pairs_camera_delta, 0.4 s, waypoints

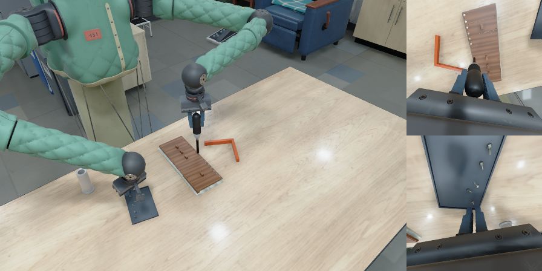R -279 208 1158, -24 54 81, -70 48 -53, 7. L -26 -46 1206, 2 77 64, -99 11 -9, 32. Base. Camera 1693, -2 -76 -65

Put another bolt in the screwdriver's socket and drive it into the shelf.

R: grip=+1 | L: position x=+1 y=+2 z=+3 rotation rx=+0.1 ry=+0.1 rz=+0.0 grip=-32 | base forward=+0 left=+0 turn_left=+0.0
